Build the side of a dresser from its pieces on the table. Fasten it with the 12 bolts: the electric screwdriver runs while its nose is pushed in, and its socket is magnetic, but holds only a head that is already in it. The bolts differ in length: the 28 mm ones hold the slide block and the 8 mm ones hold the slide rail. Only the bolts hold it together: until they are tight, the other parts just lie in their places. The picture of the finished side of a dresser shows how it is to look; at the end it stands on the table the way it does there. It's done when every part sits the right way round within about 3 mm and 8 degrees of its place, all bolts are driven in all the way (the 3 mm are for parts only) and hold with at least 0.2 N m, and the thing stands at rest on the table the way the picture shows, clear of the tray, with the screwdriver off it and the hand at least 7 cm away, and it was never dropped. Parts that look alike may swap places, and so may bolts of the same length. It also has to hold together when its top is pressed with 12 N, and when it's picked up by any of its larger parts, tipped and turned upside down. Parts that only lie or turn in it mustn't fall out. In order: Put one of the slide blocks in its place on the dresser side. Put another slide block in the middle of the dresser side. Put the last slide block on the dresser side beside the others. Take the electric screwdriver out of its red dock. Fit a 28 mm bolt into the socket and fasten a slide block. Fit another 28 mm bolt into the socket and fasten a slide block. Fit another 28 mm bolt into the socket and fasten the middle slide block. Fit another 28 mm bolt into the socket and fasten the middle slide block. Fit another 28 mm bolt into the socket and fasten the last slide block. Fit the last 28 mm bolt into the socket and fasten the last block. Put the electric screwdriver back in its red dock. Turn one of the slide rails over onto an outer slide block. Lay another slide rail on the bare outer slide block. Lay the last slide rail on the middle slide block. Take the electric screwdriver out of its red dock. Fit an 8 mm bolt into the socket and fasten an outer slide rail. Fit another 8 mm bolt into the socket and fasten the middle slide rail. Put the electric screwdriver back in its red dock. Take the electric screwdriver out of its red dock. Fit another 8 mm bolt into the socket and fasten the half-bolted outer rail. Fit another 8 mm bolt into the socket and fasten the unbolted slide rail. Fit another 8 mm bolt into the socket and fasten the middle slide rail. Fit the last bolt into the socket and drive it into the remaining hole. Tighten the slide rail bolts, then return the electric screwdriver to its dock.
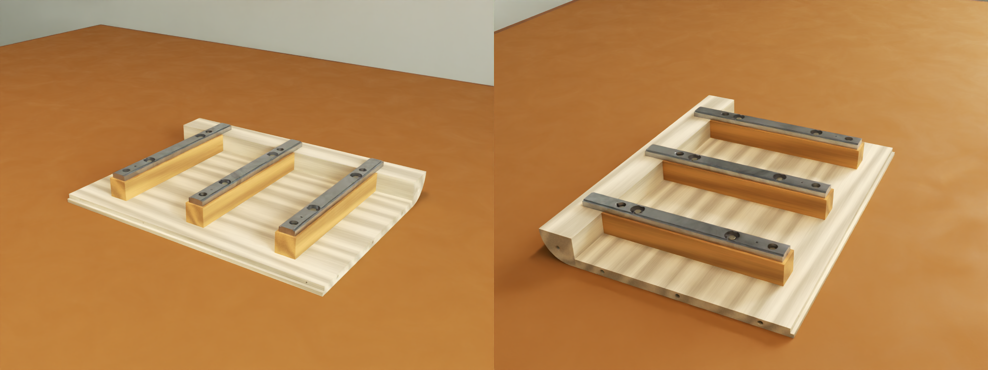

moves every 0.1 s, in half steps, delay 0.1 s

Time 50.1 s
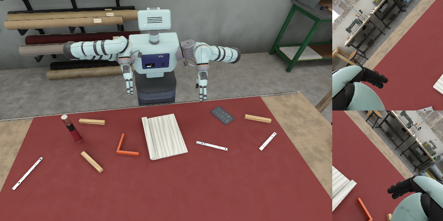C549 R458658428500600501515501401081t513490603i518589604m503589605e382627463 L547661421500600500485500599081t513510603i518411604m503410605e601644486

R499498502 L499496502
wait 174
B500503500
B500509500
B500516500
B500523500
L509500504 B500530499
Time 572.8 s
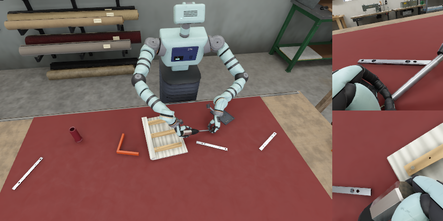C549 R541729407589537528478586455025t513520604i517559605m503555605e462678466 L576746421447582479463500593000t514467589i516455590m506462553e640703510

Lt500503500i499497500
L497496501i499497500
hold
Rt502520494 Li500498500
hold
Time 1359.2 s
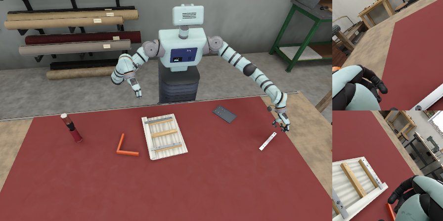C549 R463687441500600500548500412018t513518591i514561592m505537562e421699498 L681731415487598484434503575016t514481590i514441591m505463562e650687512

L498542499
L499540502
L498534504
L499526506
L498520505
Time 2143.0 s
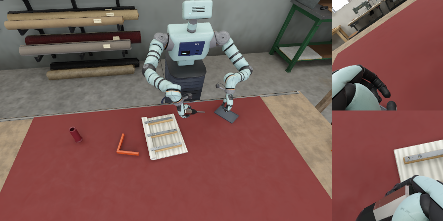C549 R539703426565560546476574438026t511520604i518559605m503557605e477672485 L604725453480598494476501597002t515471591i515449591m506464563e656703532

R481470509483472512500 L564462557502522490500
R480472511483472512500 L566464558502522490500
R480474515482474511500 L569464557502520490500
R479472517482474511500 L572462554502520490500
R477472516482472511500 L572462554502522490500
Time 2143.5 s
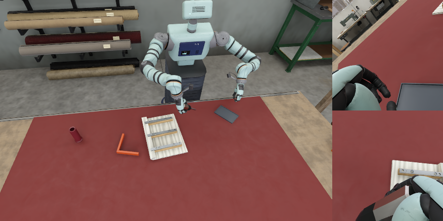C549 R533696429544574550487561422026t511520604i518559605m503556605e474668485 L622716468488599498495501600002t515471591i515449591m506464563e673692548

R478472519482472511500 L573464557502522490500
R478474521480474511500 L571468556500520489500e528456574
R477476522480476511500 L566470554500518491500
R476478524481474509500 L554474546501516492500
R474478528479474508500 L535480534501510494500
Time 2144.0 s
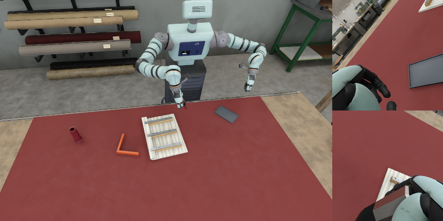C549 R527690433523587543502543410026t511520604i518559605m503556605e466666488 L642707482497600500515501599002t515471591i515449591m506464563e682679569

R470480528479476508500 L520486520500506496500
R469482530479476508500 L507490508501502498500
R467484534480474506500 L501494503
R466484537478474505500
R466486537476476505500
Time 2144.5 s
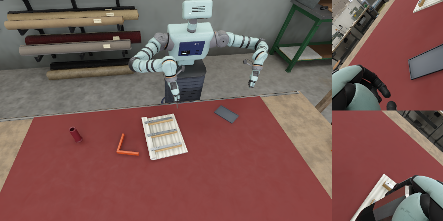C549 R518687441507596527522525406026t512520604i518559605m503556605e454667493 L647705486500600500520500598002t515471591i515449591m506464563e683674575

R463490538476478505500e455522532
R460494539479478504500
R463496534479478502500
R468498527481482503500
R477500522486488502500
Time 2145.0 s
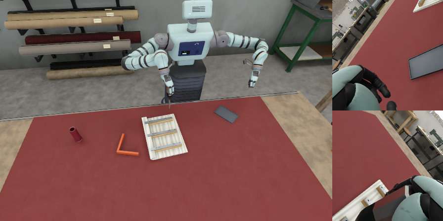C549 R509685450500600504542504409026t512519605i518559605m503556605e441672503 L647704487500600500520500598002t515471591i515449591m506464563e683674575

R486498516493492501500
R494496508498496499500
hold
hold
hold
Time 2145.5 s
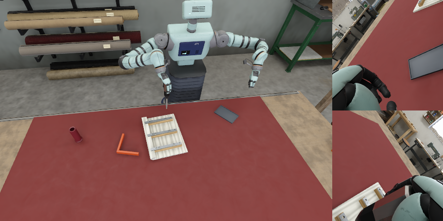C549 R505686453499600497548498412026t512519605i518559605m503556605e436674508 L647705487500600500520500598002t515471591i515449591m506464563e683674575

hold
B502497500
B508488500
B518476500
B526466499
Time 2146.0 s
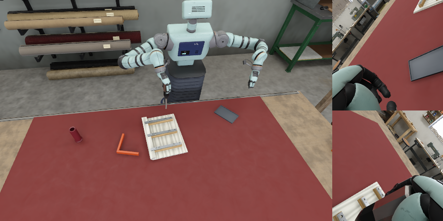C549 R504685451499600497548498412026t512519605i518559605m503556605e434674506 L645705485500600500520501598002t515471591i515449591m506464563e681674573

R487504490 B530460499
B530459500
B527464500
B520474499
B510486499
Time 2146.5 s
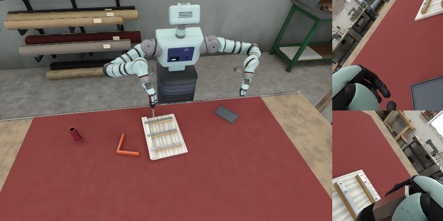C549 R483687431500600498547498412026t512519605i518559605m503556605e416674489 L625704464501600501520499598002t515471591i515449591m506464563e664674555

hold
hold
hold
hold
R495500496500500500500
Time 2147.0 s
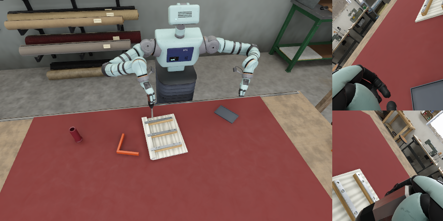C549 R482686430499600497547498412026t512519605i518559605m503556605e413674486 L624705464500600500520500598002t515471591i515449591m506464563e661674552

hold
hold
hold
hold
hold
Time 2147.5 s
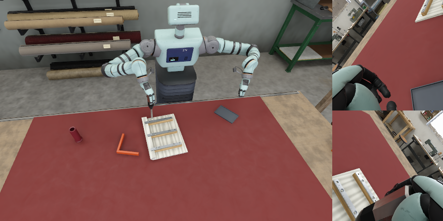C549 R482686430499600497547498412026t512519605i518559605m503556605e413674486 L624704464500600500520500598002t515471591i515449591m506464563e661674552

hold
hold
R501500503
R505508504
R505520504
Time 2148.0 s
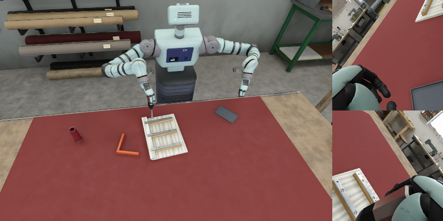C549 R482687430499600497547498412026t512519605i518559605m503556605e413674486 L624705464500600500520500598002t515471591i515449591m506464563e661674552

R503526503
R503522503
R503514503
R501504503
hold
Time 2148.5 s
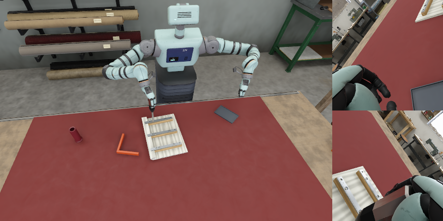C549 R483693430499600497547498412026t512519605i518559605m503556605e413678487 L624705464500600500520500598002t515471591i515449591m506464563e661674552

hold
hold
hold
hold
hold
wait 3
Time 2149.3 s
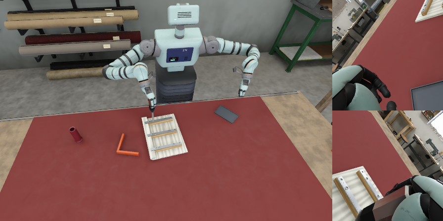C549 R483693430499600497547498412026t512519605i518559605m503556605e413678487 L624705464500600500520500598002t515471591i515449591m506464563e661674552

hold
hold
hold
hold
hold
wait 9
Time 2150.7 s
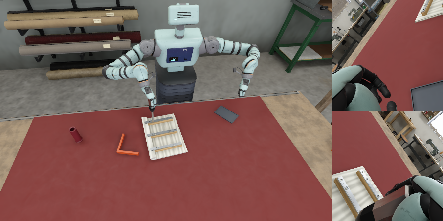C549 R483693430499600497547498412026t512519605i518559605m503556605e413678487 L624705464500600500520500598002t515471591i515449591m506464563e661674552

hold
hold
Rt502523493
hold
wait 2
Rt503523493
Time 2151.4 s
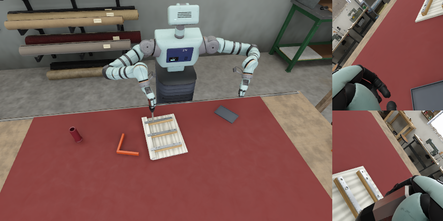C549 R483693430499600497547498412026t511519605i518559605m503556605e413678487 L624705464500600500520500598002t515471591i515449591m506464563e661674552

hold
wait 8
R498496504
R497496507
R495498511
R494498513
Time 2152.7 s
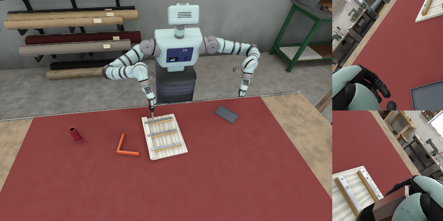C549 R483694431499600497547498412026t511519605i518559605m503556605e413678487 L624705464500600500520500598002t515471591i515449591m506464563e661674552

R493500515
R494502513
R493502510
R495502506
R498502504
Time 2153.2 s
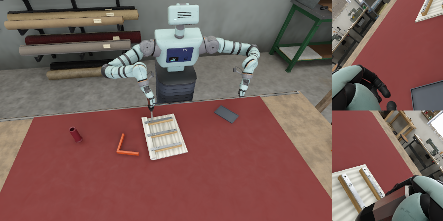C549 R482695433499600497547498412026t511519605i518559605m503556605e411679490 L624705464500600500520500598002t515471591i515449591m506464563e661674552

R501500503
R501500503t504523493
hold
hold
Rt503523493
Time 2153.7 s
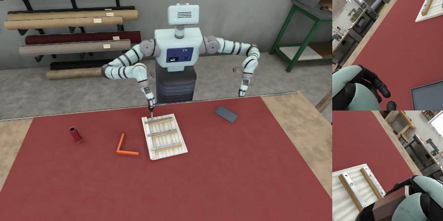C549 R482697434499600497547498412026t512519605i518559605m503556605e410679490 L624705464500600500520500598002t515471591i515449591m506464563e661674552

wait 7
R499496502
hold
R499498502t502523493
R499500502
R499500502
R499500502
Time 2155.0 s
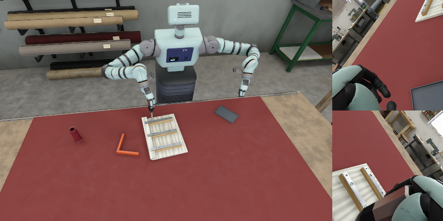C549 R482697433499600497547498412026t512519605i518559605m503556605e411680490 L624705464500600500520500598002t515471591i515449591m506464563e661674552

hold
R499498502
R499498502
R499500502
hold
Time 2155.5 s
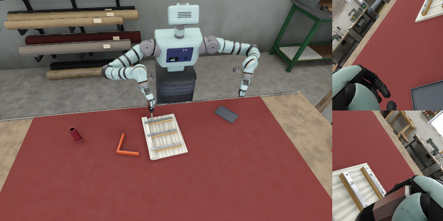C549 R482698433499600497547498412026t512519605i518559605m503556605e411680491 L624704464500600500520500598002t515471591i515449591m506464563e661674552

R499494502
hold
hold
hold
hold
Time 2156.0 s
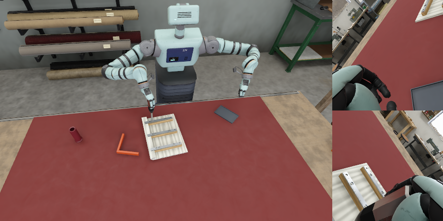C549 R482698433499600497547498412026t512519605i518559605m503556605e411680490 L624705464500600500520500598002t515471591i515449591m506464563e661674552

hold
R499496502
hold
hold
hold
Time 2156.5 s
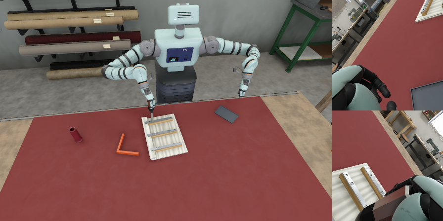C549 R482698433499600497547498412026t512519605i518559605m503556605e411680490 L624705464500600500520500598002t515471591i515449591m506464563e661674552

R499494502
R500492504
R498490504
hold
hold
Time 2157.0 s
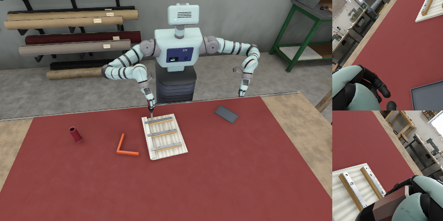C549 R482698433499600497547498412026t512519605i518559605m503556605e411680490 L624705464500600500520500598002t515471591i515449591m506464563e661674552

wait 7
R501496503
hold
R500496504
R500496504
R499498502
